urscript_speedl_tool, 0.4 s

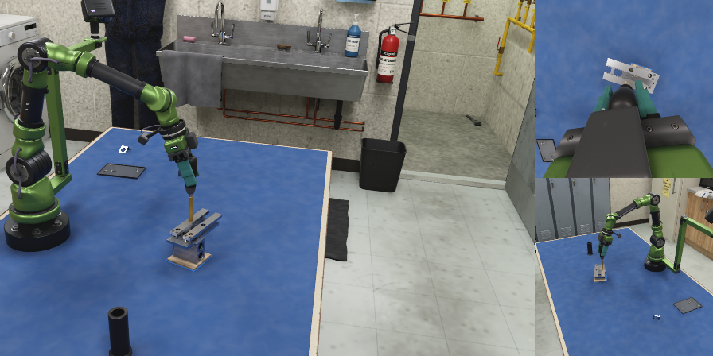R -160 603 1272, 34 94 1, 0 1 -100, 40. Camera 832, 3 42 91, 100 -6 0

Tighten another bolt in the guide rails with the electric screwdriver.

speedl(in_tool([-0.003, 0.000, 0.008, 0.00, 0.00, 0.00]), a=5)
rq_move(174)
